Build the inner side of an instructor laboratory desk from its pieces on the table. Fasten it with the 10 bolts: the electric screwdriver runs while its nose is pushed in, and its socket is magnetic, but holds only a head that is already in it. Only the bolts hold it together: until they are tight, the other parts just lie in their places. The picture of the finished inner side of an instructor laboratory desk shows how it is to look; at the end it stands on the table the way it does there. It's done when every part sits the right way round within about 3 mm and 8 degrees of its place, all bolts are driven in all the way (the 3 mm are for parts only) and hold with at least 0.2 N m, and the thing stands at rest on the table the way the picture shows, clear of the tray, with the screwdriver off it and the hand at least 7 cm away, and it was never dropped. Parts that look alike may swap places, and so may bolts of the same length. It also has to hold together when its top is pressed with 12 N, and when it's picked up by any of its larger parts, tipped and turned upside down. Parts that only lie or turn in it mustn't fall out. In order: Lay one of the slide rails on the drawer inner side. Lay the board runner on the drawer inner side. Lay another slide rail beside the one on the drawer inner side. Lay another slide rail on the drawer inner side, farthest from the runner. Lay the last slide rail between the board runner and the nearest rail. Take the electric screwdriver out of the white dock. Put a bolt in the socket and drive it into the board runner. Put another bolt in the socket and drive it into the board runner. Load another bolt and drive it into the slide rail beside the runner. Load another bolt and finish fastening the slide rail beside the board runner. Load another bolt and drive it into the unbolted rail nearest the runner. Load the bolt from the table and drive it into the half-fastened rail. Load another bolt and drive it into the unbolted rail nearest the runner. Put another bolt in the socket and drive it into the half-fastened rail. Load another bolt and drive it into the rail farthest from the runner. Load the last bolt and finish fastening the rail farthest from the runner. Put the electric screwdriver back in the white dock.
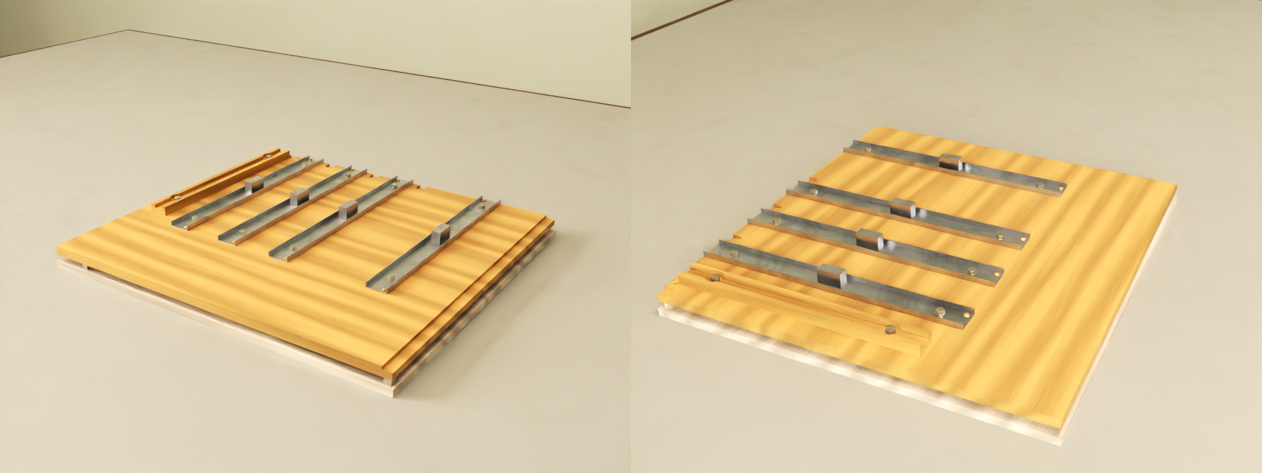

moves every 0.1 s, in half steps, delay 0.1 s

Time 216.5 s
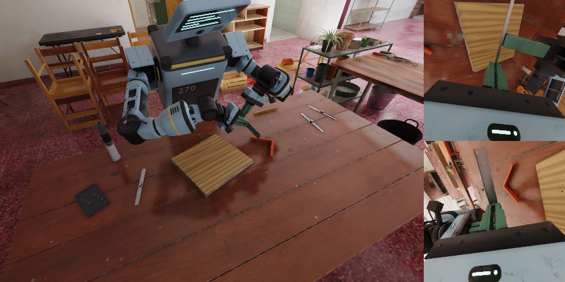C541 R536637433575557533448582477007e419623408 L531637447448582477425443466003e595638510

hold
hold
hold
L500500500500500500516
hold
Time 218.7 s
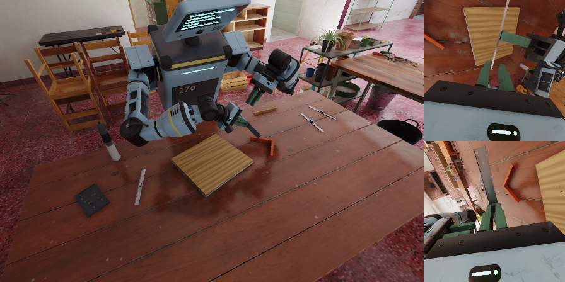C541 R536637433575557533448582477007e420627410 L540623451448582477425443466019e601628512

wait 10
R497502500497498500500
R493506500488492499500
R486510500477484498500
R476516500465474498500
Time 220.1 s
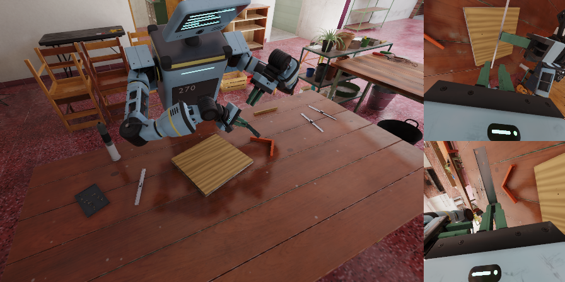C541 R534638433574559532449580469007e420627409 L540623451448582477425443466019e601628512

R470520501456468496500
R467522499456464496500
R467522499456462496500
R468524500457460499500
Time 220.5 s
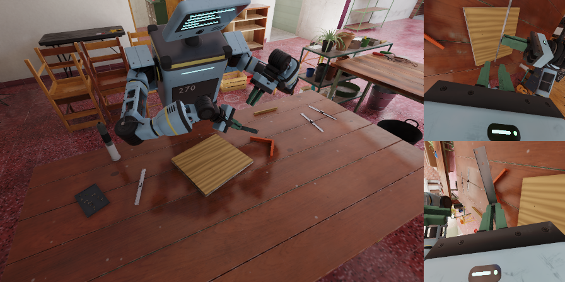C541 R528642433568567530463566434007e417625408 L540623451448582477425443466019e601628512

R468524500457460499500
R466522500458458500500
R466522500461458500500
R467522501461456500500
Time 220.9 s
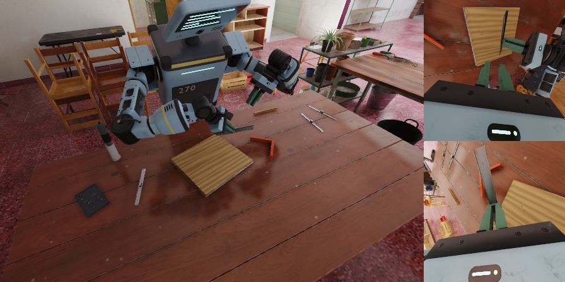C541 R520647433560576526489540409007e413622407 L540623451448582477425443466019e601628512

R467524501463456501500
R468522500463454501500
R467522499464454502500
R467522499466452503500
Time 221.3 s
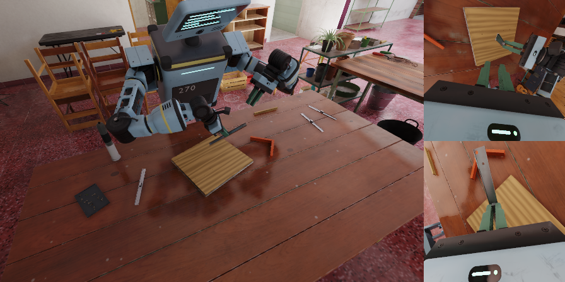C541 R513652433551583522522512403007e411620407 L540623451448582477425443466019e601628512

R466524500469452503500e489482495
R467522499469450503500
R464520499471450504500
R466520500472450505500
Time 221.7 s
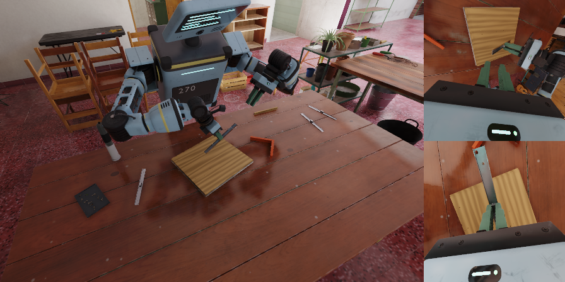C541 R506657433542589518556490418007e408616406 L540623451448582477425443466019e601628512

R464524502474448506500
R464524502474448506500
R464522499475448507500
R464522499477446508500
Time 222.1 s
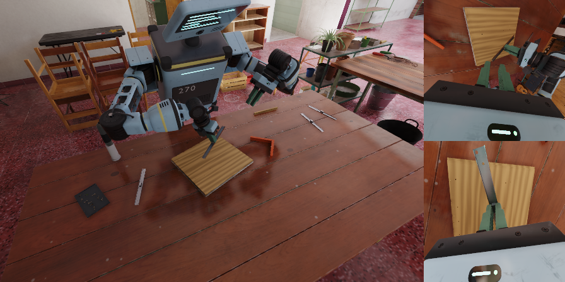C541 R498663433532594513583479449007e406615406 L540623451448582477425443466019e601628512

R466522500480446508500
R467520499481446509500
R467520499481444509500e500484497
R467520499483444510500
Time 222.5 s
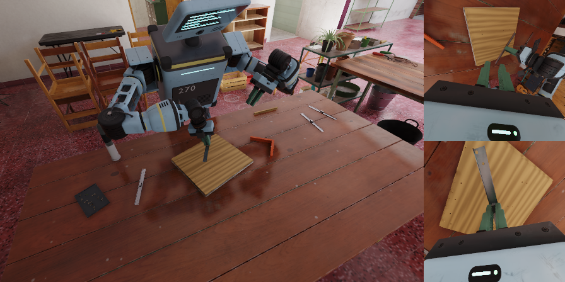C541 R490667433520597509598480491007e405613405 L540623451448582477425443466019e601628512

R467518499485446511500
R468520500486446512500
R467520499488444511500
R467518499489444512500
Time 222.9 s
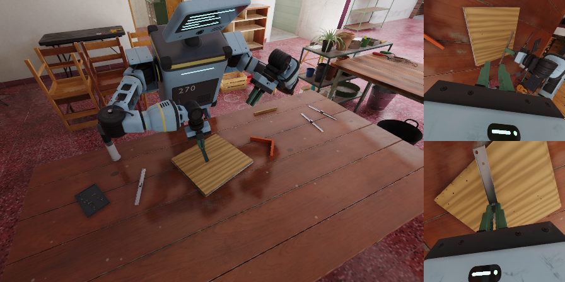C541 R483672433509599504594490534007e405610405 L540623451448582477425443466019e601628512

R470516498492452511500
R478512500496464509500
R487508498498478506500
R496504499498490503500
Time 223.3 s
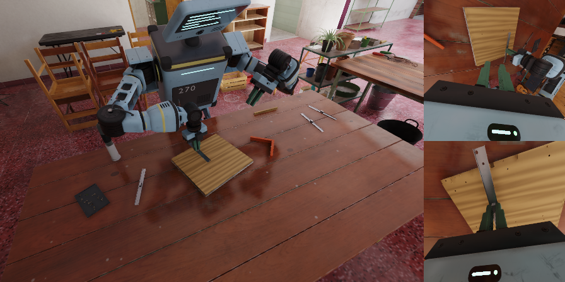C541 R477675432501600501578499563007e405610405 L540623451448582477425443466019e601628512

hold
hold
hold
hold
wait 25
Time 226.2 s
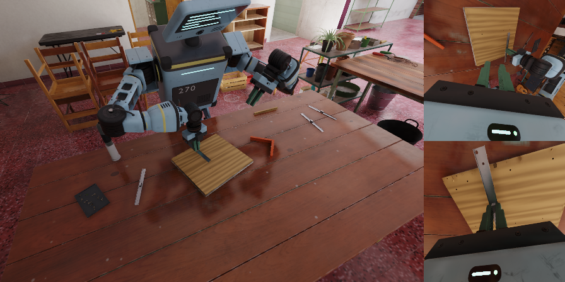C541 R477675432500600500576500564007e405609405 L540623451448582477425443466019e601628512

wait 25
R503508495
R509520487
R514532480
R517536480
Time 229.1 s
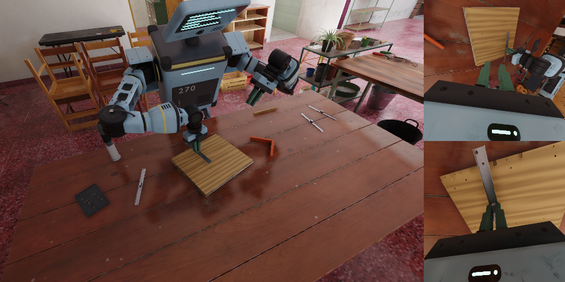C541 R478677431500600500577500564007e406611405 L540623451448582477425443466019e601628512

R512534486
R505528493500500500500
R500520497
R500512500
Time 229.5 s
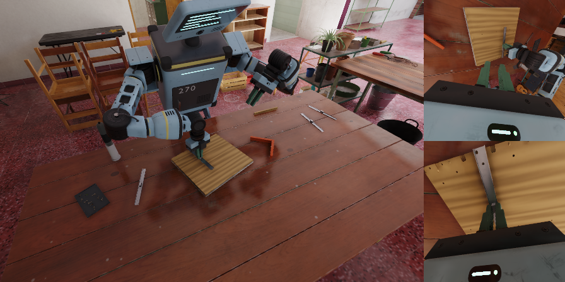C541 R480685428500600500576500564007e408614405 L540623451448582477425443466019e601628512

R500510500
R500510500
R500510500
hold
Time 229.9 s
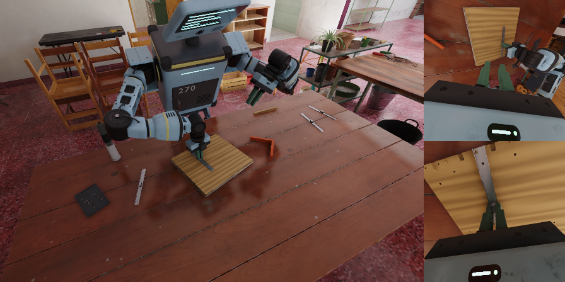C541 R480686428500600500576500565007e408615406 L540623451448582477425443466019e601628512

hold
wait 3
Re491530509
hold
hold
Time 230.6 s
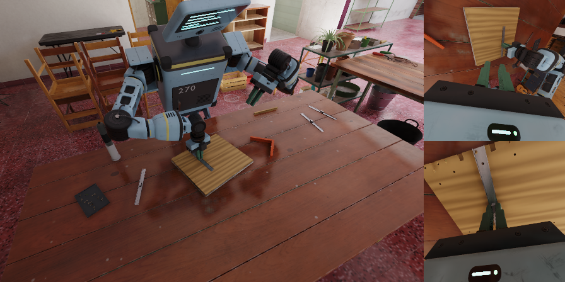C541 R480687428500600500576500565007e408617406 L540623451448582477425443466019e601628512

hold
R498506499
R498502499500500500514
R498500499500500500510
hold
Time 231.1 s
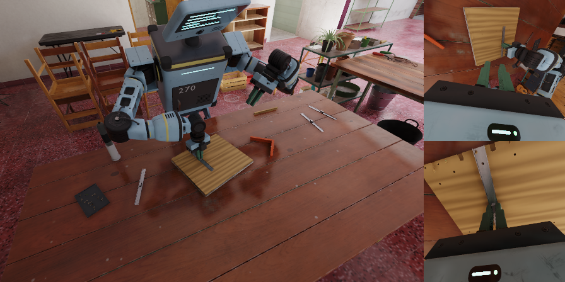C541 R480686428500600500576500565007e407618406 L540623451448582477425443466019e601628512

hold
hold
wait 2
R500492500
R500480500500500500504
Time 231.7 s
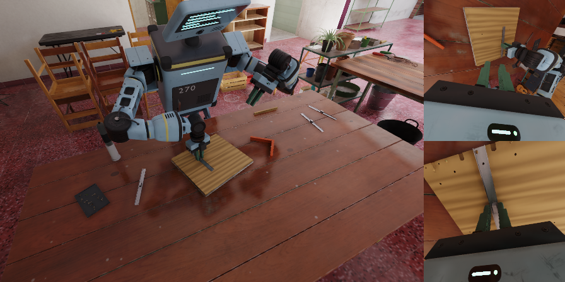C541 R480687428500600500576500565017e407618406 L540623451448582477425443466019e601628512

R495466507
R486456517500500500507
R478454528
R470456535
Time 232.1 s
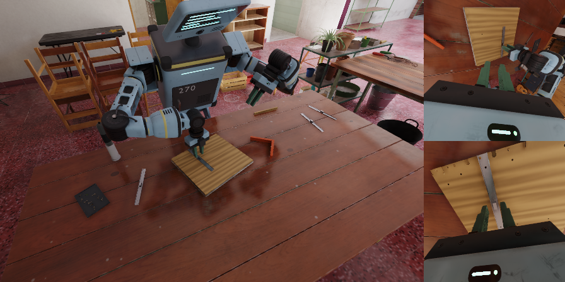C541 R478680430500600500576500565028e406615406 L540623451448582477425443466019e601628512

R473466532
R481476521
R489488512
R497496505502500501505
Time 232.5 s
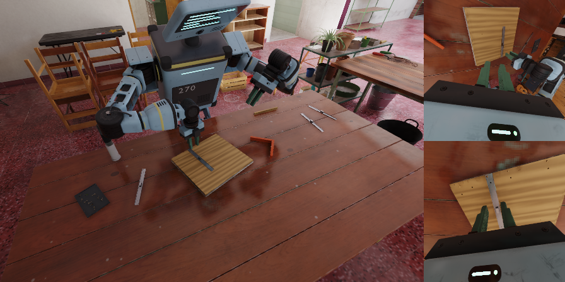C541 R473672436500600500576500565028e402612406 L540623451448582477425443466019e601628512

hold
hold
R500500500500500500497
hold
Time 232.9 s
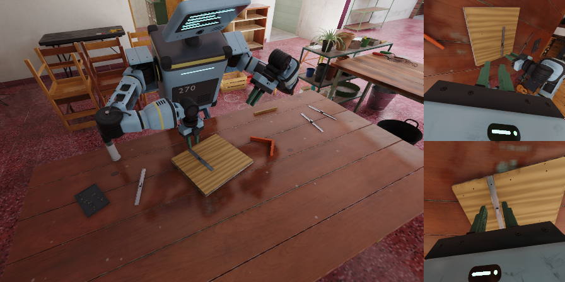C541 R473671437500600500576500565033e402612406 L540623451448582477425443466019e601628512

hold
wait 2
Re494538508
hold
hold
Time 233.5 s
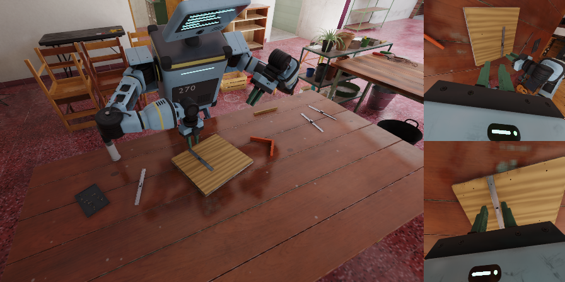C541 R473671437500600500576500565030e402615406 L540623451448582477425443466019e601628512

hold
hold
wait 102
L503502502498500499500
L508508513498504496500
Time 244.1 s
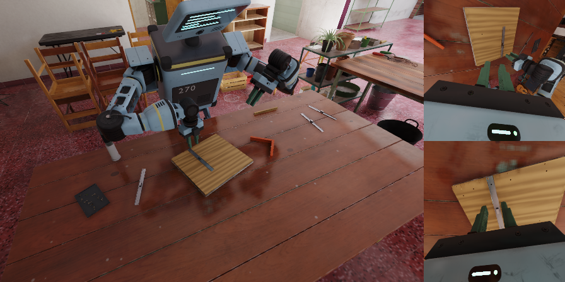C541 R473671437500600500576500565030e402617407 L540623451448582477425443466019e601628512

L518514527496510492504
L531524546494518488500
L541532560490524486500
L548538568490528483500
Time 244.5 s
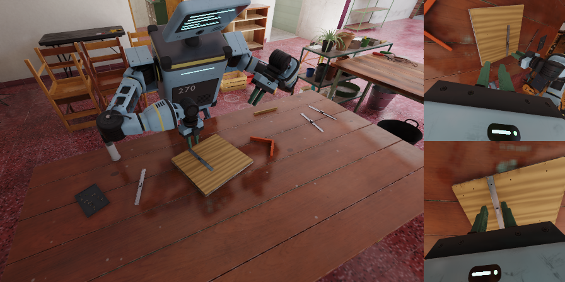C541 R473671437500600500576500565030e402617407 L544626456451584478420446474019e603628519

L551540570491530481500
L550540572491530481500
L545536568493528483500
L535528554495522487500
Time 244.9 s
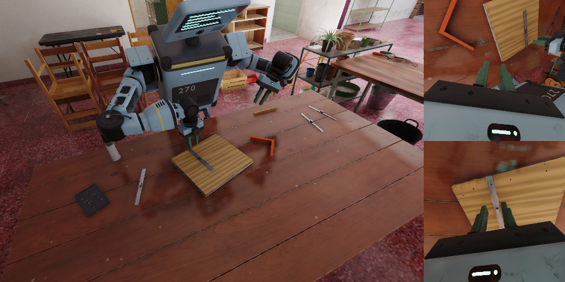C541 R473671437500600500576500565030e402617407 L555635472458588481410456497023e607625542

L528520539497516490500
L526518533497514490500e499450560
L524518532497514490500e495458555
L524518536497516490500e487498542
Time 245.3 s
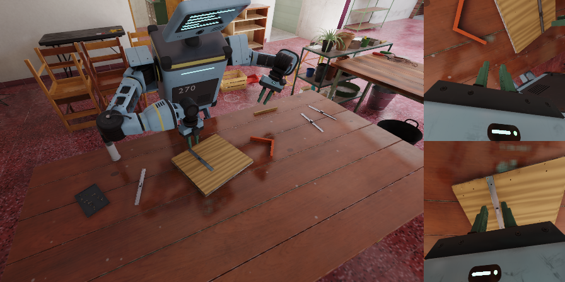C541 R473671437500600500576500565030e401617407 L562640481463591483407464511023e607616559

L525520537497516490500
L528522539499516492500
R500500500 L532524542497518490504
L537534555496524488500
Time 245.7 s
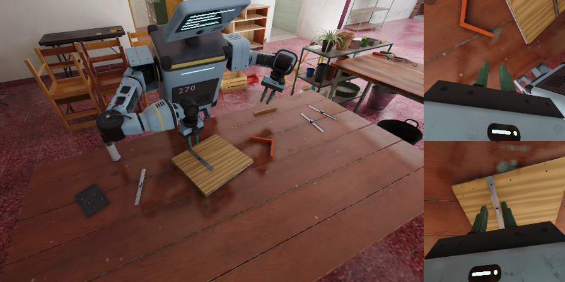C541 R473671437500600500576500565030e401617407 L568644489467593485407471524023e603621567

L545542568496530485500e449550559
L550544574497532483500e450514575
L553540574500532483500e452494576
L554540572500534483500e451484573
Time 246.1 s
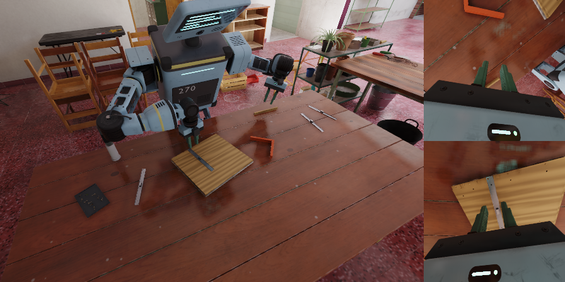C541 R473671437500600500576500565030e401617407 L577652503474596488412482544027e592632580

L554542572499534484500e452476572
L553544574500534486500e451466570
L551542577501534484500e450462565
L551540577501534484500
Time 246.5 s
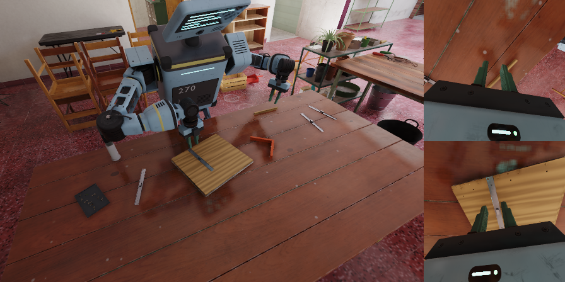C541 R472671437500600501576500565030e401616407 L589661519482598492425492565027e581627596

L552540576500534486504e449496542
L552538573502534487500
L549538573505534486500
L545536568504532488500
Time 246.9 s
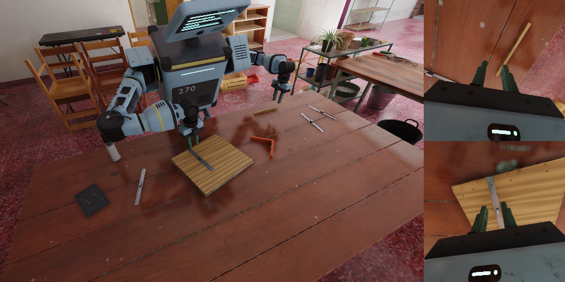C541 R472672437500600501576500565030e402617406 L601670536491600496444498583031e570624606

L541534560502526490500
L531524543501520491500
L519514525502512494503
L509506511502506497500
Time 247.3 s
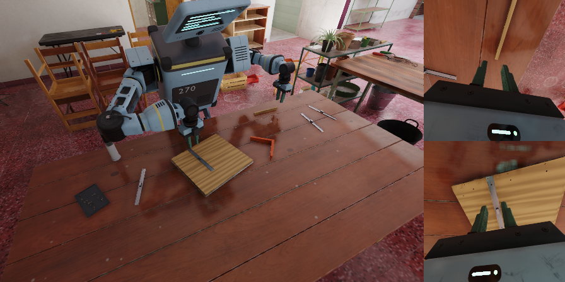C541 R473671437500600500576500565030e402617406 L610677549499600499461501592031e563623610

L503502502501502498495
hold
hold
hold
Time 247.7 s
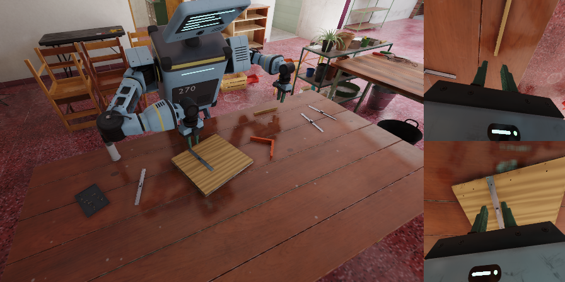C541 R473671437500600500576500565030e402617406 L611677550500600500464500593029e563623611

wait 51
L497502500500500500503
L488510496
L475520490500500500493
L462530485
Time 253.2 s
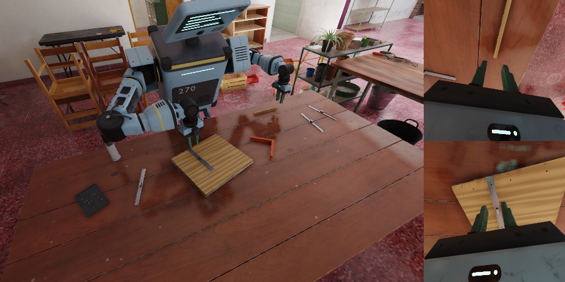C541 R473671437500600500576500565030e402617406 L609679549500600500464500593032e562623611

L456536486500498500489
L465534488
L477532491
L489530495
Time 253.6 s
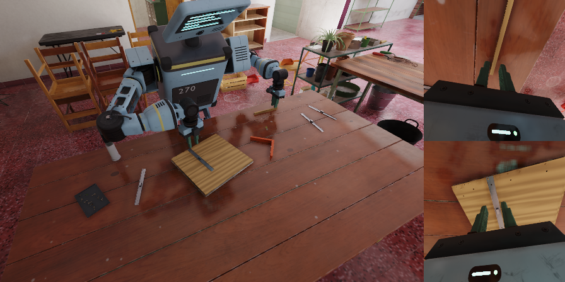C541 R473671437500600500576500565030e402617406 L601686546500600500463500593021e559625611

L496526499
L500520500
L500512500
L500506500
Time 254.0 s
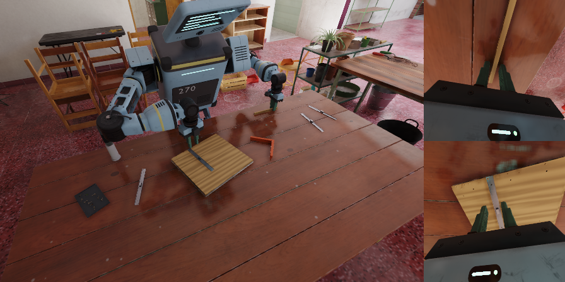C541 R473671437500600500576500565030e402617406 L600692546500600500463500593021e559626611

L500502500500500500479
hold
hold
hold
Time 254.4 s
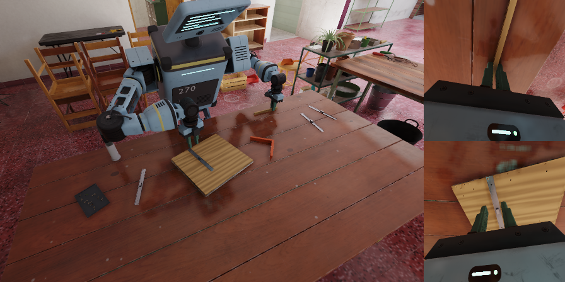C541 R473671437500600500576500565030e402617406 L600692546500600500463500593008e559627611

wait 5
Le517466504
hold
hold
hold
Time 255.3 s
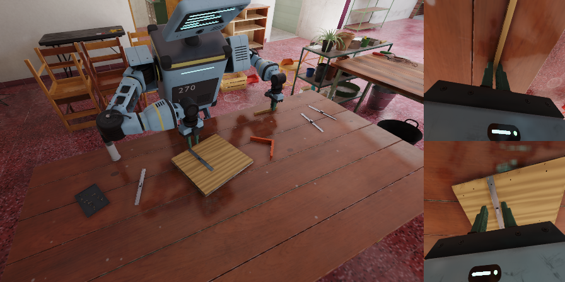C541 R473671437500600500576500565030e401616407 L600692546500600500463500593008e561622611

hold
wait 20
L500498500
R510494500501502496500 L500486500
R523488502504504491505 L500468500
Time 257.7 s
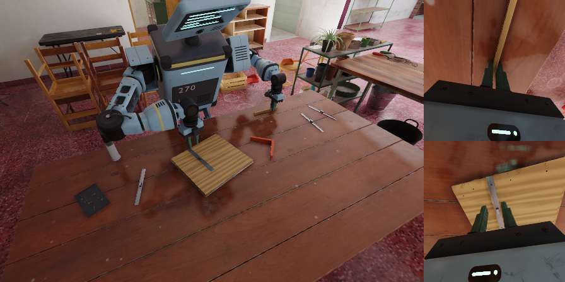C541 R473671437500600500576500565030e401616407 L600692546500600500463500593008e561622611

R539480503509506484500 L497450493499504502500
R554472506512510476500 L492438480498508503500
R564466506514510473500 L481446457497514508500
R567462505515510471500 L468462434495522511500
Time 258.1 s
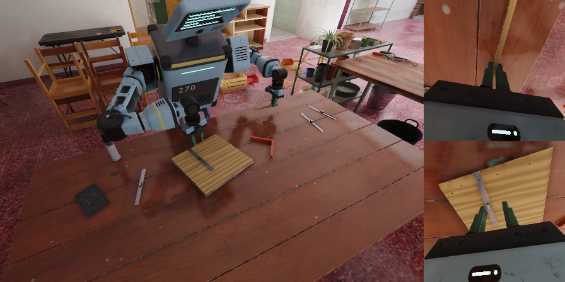C541 R481667437512599506579487560035e402617407 L599682544499600499466501594008e562620612

R569462507515510471500 L462474415494528513500
R569462507517512473500 L458482407491530513500
R567464505517512473500 L457486404488532514500
R565464509517510473505 L457486404487532515500
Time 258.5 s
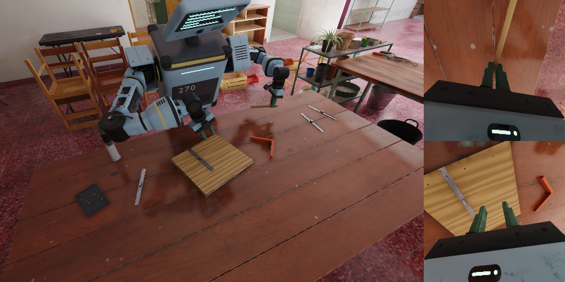C541 R496659439533593515578464551035e405619407 L591675527490599495485503599008e576619604

R565462509517510473500 L460486404487532515500
R564462506518510474500 L460486404486532512500
R563464505518508474500 L457484404485532511500
R557466506517508475500 L454480405482532512500
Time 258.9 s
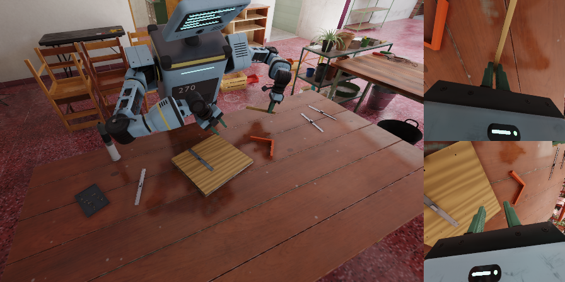C541 R510650440552582524572443539040e409622408 L582672506478597491509512599008e593614588

R544474507513506482500 L454480405481530513500
R529482503508504489500 L457480404481530513500
R515492503505502493503 L457480404480530511500e541418389
Re500498497 L456482403479530509500
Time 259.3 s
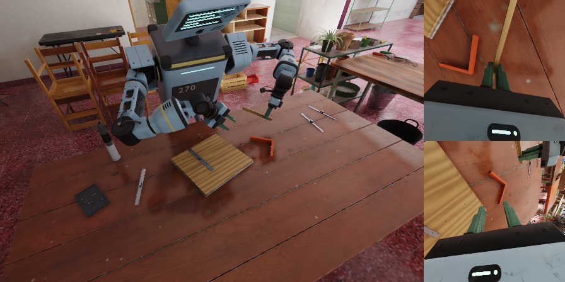C541 R520645441564571529565430529040e413626409 L572668485467593485530525592008e607598566

R498500499500500500495 L454484405478528511500e516448394
R498496499 L456482406476528510500
L458486407476528510500
L460480404476528510500
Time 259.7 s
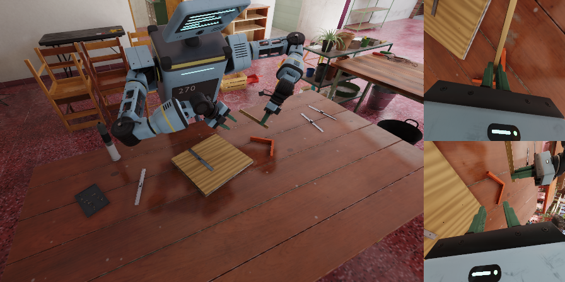C541 R521644441565571529565429529038e413626408 L561664465456588481547541578008e611586542

L457482404474528509500
L456482403473526508500
L458482402473524508500
L461480402473524508500
